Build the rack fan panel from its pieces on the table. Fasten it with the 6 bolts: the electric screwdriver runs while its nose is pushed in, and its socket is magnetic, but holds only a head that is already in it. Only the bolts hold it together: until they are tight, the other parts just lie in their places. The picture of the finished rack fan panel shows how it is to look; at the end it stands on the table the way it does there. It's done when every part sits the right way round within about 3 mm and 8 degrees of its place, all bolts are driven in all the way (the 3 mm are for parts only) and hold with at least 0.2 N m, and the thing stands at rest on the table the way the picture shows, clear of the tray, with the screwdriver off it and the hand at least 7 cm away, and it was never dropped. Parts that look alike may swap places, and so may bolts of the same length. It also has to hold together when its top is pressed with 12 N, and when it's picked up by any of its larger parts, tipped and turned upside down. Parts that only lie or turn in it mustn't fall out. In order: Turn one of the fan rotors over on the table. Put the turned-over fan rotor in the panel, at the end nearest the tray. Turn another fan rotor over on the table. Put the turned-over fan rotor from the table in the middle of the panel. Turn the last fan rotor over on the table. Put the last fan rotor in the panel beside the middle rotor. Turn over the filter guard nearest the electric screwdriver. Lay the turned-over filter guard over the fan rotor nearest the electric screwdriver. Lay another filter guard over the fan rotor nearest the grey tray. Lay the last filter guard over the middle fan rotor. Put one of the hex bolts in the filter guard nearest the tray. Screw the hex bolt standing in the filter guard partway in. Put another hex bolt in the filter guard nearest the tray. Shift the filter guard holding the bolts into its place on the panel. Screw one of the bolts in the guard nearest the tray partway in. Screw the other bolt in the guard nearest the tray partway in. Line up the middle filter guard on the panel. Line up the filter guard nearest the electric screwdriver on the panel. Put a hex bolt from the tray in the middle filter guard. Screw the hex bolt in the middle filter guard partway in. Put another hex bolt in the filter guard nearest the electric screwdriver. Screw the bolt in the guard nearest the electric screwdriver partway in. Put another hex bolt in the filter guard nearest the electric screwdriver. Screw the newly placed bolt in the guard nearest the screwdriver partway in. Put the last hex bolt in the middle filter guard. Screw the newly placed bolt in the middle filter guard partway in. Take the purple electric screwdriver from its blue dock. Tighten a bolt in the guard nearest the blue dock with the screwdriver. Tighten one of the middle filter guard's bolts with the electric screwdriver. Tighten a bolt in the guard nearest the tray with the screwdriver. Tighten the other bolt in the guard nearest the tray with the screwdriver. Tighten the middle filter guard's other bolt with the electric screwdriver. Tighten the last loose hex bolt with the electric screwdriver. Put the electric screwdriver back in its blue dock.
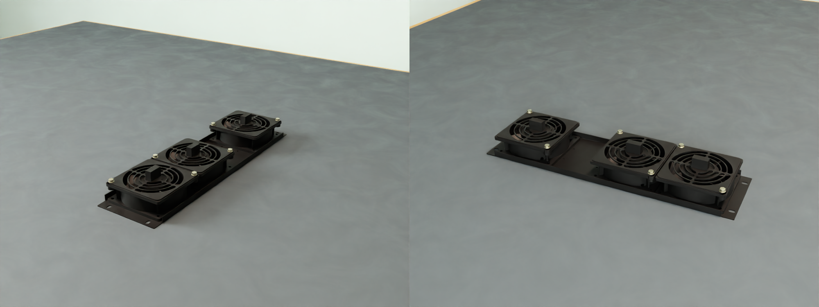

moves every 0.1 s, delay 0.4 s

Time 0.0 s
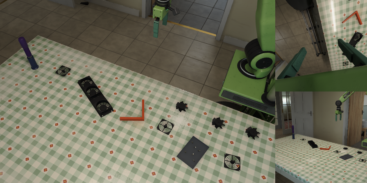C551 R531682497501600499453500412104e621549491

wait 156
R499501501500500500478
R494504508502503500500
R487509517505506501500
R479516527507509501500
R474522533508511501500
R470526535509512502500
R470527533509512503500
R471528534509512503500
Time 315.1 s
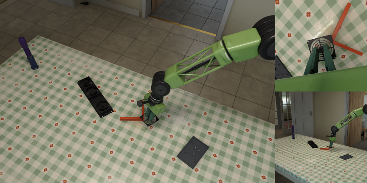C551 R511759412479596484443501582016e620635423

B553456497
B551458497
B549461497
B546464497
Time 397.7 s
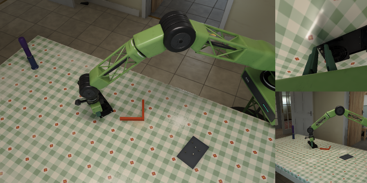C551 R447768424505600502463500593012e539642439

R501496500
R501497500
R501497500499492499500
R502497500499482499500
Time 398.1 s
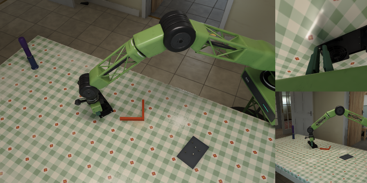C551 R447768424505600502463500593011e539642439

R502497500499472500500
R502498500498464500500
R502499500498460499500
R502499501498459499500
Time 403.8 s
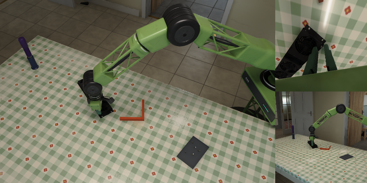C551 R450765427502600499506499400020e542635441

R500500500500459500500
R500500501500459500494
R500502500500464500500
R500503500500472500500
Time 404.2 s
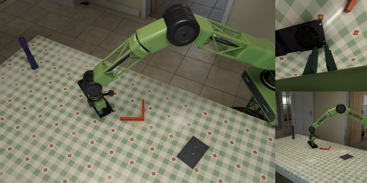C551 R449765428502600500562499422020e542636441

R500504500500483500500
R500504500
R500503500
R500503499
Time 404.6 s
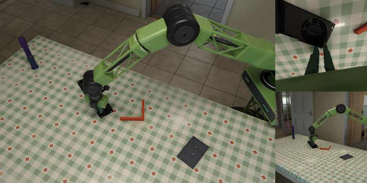C551 R449765428501600500594499467014e542636441

R500503499
R500502499500500500496
hold
R500500500500500500489
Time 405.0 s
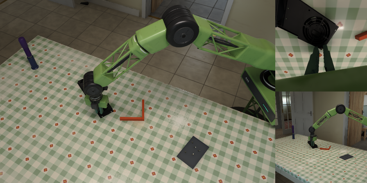C551 R449767428501600501597499477014e541637441

hold
hold
hold
hold
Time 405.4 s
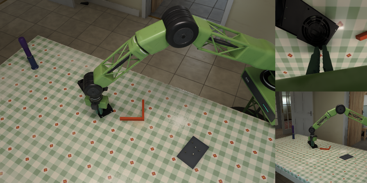C551 R449768427501600501597499477007e541637440

hold
hold
hold
hold
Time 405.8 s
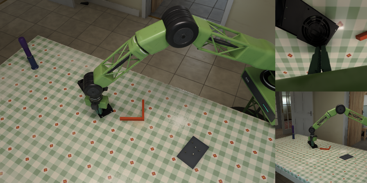C551 R449768427501600501597499476004e541637440

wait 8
R500501499
R500502500
hold
hold
hold
hold
hold
hold
R500502501
hold
R500502501500504500500
R500502500500513500500
R500502500500521500500
R500502500500524500500
R500502500500521500500
R500502500500512500500
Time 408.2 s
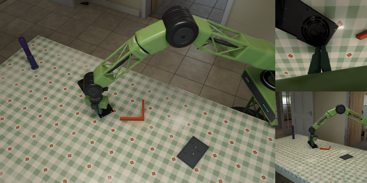C551 R449768427501600500596499472004e541637441

hold
hold
hold
hold
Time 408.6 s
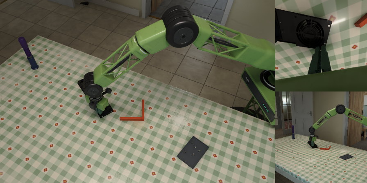C551 R449768427501600500583499444004e541637441

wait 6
R500502500500503500500
R500502500500512500500
R500502501500523500500
R500502500500533500500
R500502500500540499500
R500502500500542499500
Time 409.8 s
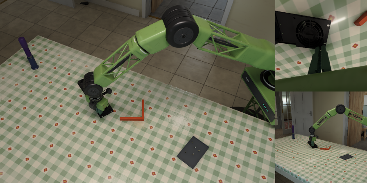C551 R449768427501600500582499443004e541637441

R500502500500542500500
R500502500500542500500
R500502500500543500500
R500503500500543500500
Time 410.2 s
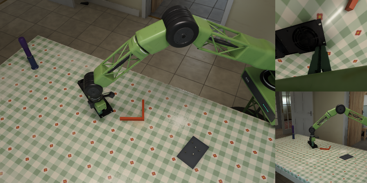C551 R450768427502600500548499412004e541637441

R500503500500542500500
R500502501500542500500
R500502501500542500500
R500502500500543500500
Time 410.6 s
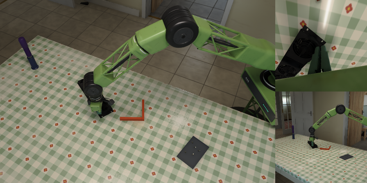C551 R450768427501600499488499401004e541637441

R500502500500543499500
R500502500500542499500
R500502500500542500500
R500502500500542500500
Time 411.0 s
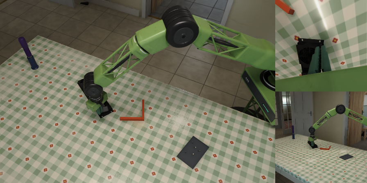C551 R450768426501600499432499427004e541637441

R501502500500543500500
R501502500500543500500
R500502500501542500500
R500502500500542499500
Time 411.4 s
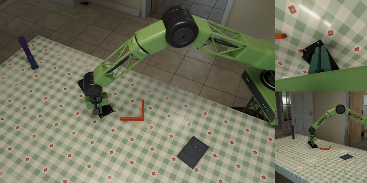C551 R450768426501600498404500473004e541637441

R500502500500542499500
R499502500500542500500
R499503500500538500500
R499503500500532500500
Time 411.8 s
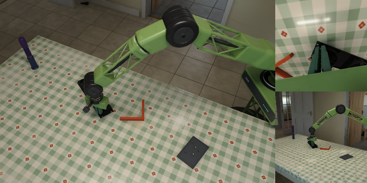C551 R450768425499600499406500535004e541637441

R499503500500521500500
hold
hold
hold
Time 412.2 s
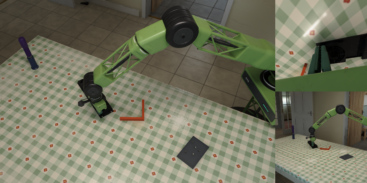C551 R449768425500600499448501586004e541637441

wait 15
R499502500
R500501501
hold
hold
hold
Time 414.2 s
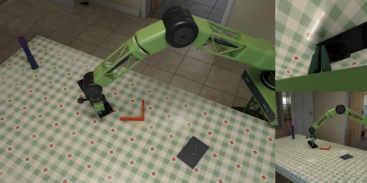C551 R449768425500600499465501594004e541638441

hold
hold
hold
hold
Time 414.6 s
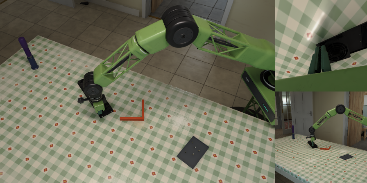C551 R449768425500600499465501594004e541637441

hold
hold
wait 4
R500501501501500500514
R500501501501500500505
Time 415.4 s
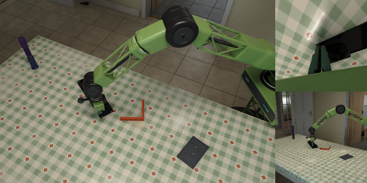C551 R449768425500600499465501594004e541637441

R500500500
hold
hold
R500499500
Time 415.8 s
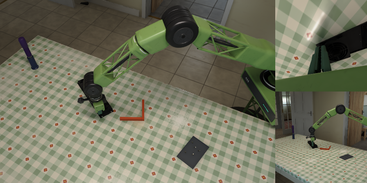C551 R449768425500600499465500594010e541637441

R500498500
R500498500
R499498500500500500509
R499497500
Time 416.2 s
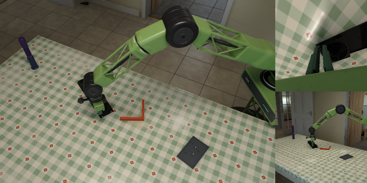C551 R449768426500600500465500594011e541637441

R499496500
R500496500500499500500
R500497500500498500500
R500498500500497500500
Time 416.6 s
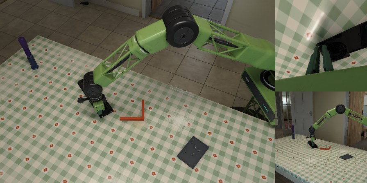C551 R448767425500600500465500594011e541637441

R500499500500497500500
hold
hold
hold
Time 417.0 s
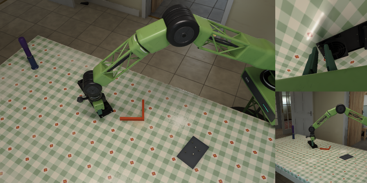C551 R448766426500600500464500593020e542636441

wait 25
R500500500500500500494
R500501499
R500503499
R500504500
R500504500
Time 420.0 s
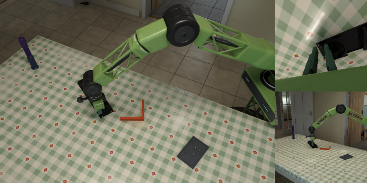C551 R448765425500600500461500592020e542636441

R500504500
R500503499
R500502500
R500502500500500500497
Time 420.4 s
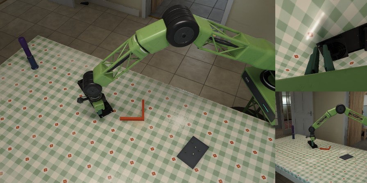C551 R448766425500600500461500592014e541636441

hold
R500500500500500500486
hold
hold
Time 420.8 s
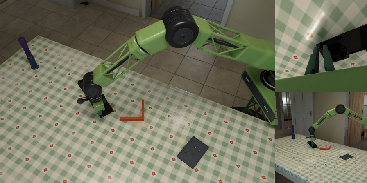C551 R448767425500600500461500592014e541637440

hold
hold
hold
hold
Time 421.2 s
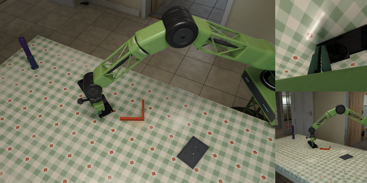C551 R448768425500600500461500592005e541638440

hold
hold
hold
hold
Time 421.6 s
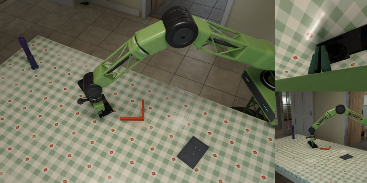C551 R448768425500600500461500592004e541638440

hold
hold
hold
hold
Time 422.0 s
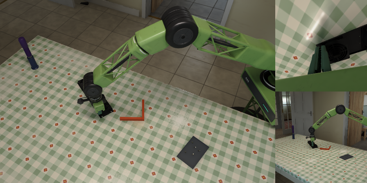C551 R448768425500600500461500592004e541638440

hold
hold
R500500500
R499501499
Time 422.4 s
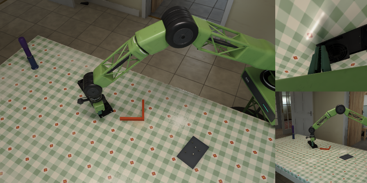C551 R448768425500600500461500592004e541638440

R500501499
hold
hold
R501501500
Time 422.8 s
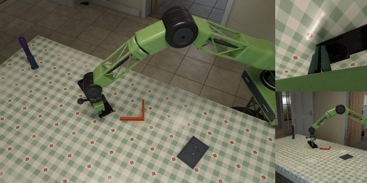C551 R448768425500600500461500592004e541638440

R500502501
hold
hold
R500502500500498500500
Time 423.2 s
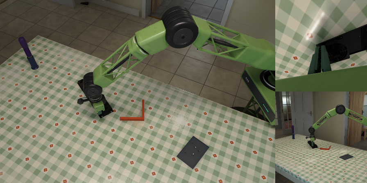C551 R448768425500600500461500592004e541638440

R501501499500488500500
R501501499500477500500
R501502500500468500500
R500502500500462500500
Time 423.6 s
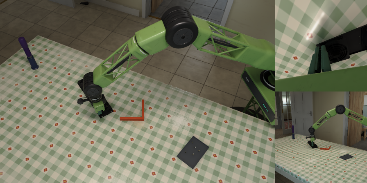C551 R448768425500600500461500592004e541638440

R500502500500459500500
R501502500500458500500
R501502500500458500500
R501502500500458499500
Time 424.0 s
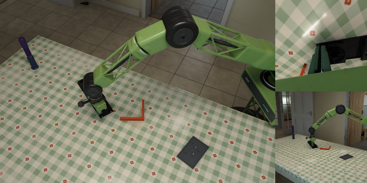C551 R448768425499600500436500577004e541638440

R501502500500458499500
R501502500500458500500
R501502500500458500500
R501502500500458500500
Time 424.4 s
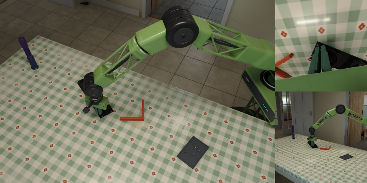C551 R449768425499600499403499526004e541637440

R501502500500458499500
R501502500500458499500
R501503500500458500500
R501503500500458500500
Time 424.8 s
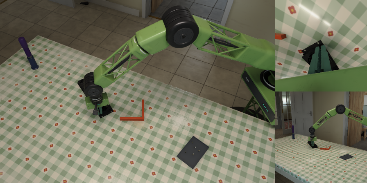C551 R450768425500600499406500465004e541637440

R501503500500458500500
R501503500500458499500
R501503500500458499500
R500503500500458500500
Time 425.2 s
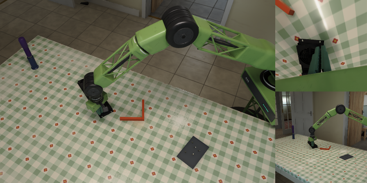C551 R450768426501600499444499417004e541637440

R500503500500458500500
R500503500500458500500
R499503500500458499500
R499503500500459499500
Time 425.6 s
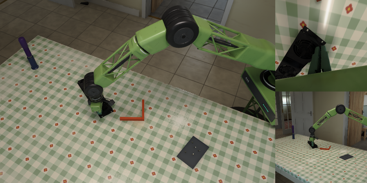C551 R450768427502600500503499400004e541637440

R500502500500459500500
R500502500500458501500
R500502501500458500500
R500502501500458500500
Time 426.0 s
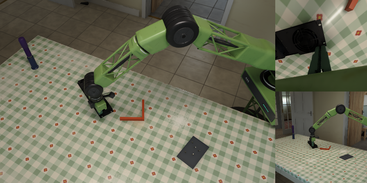C551 R450768428501600500554499416004e541637440

R499502500500458500500
R499502500500458500500
R499502501500458499500
R500503501500458500500
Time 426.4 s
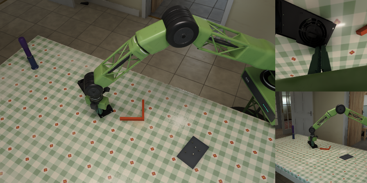C551 R449768428501600501595499470004e541637441

R500503500500458500500
R500503500500459500500
R500503500500459500500
R500502500500458500500
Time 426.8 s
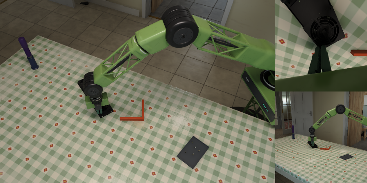C551 R448768427501600501595499531004e541637441

R500502500500459500500
R500502500500465500500
R500502500500476500500
R500502500501496500500
